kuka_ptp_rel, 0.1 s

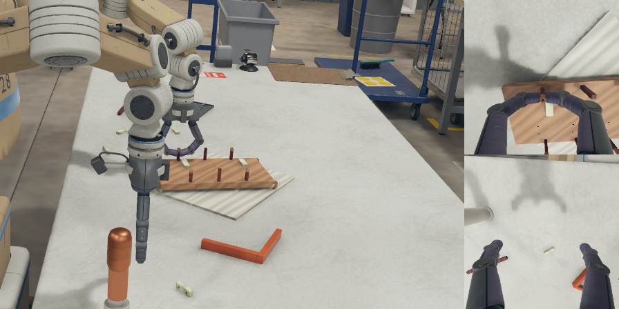R joints 123 38 -127 114 -65 15 72, 371 -290 134, 0 0 -100, 0 100 0, 126, tips 0 -74 146, 0 74 147. L joints 97 30 -115 76 -69 9 -33, 463 303 42, 1 0 -100, 99 16 1, 1, tips 0 11 130, 0 -7 130. Torso joints 449. Base. Camera 348 -1455 739, 13 92 -36, 99 -10 9

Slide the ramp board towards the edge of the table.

R: PTP_REL {A1 -0.16, A2 -0.03, A3 -0.04, A4 -0.03, A5 0.08, A6 -0.13, A7 0.00}
L: PTP_REL {A1 0.41, A2 1.83, A3 -0.11, A4 4.22, A5 0.48, A6 -1.54, A7 3.27}
L: GRIP(0.0)
SET_torso({t1 1.0})
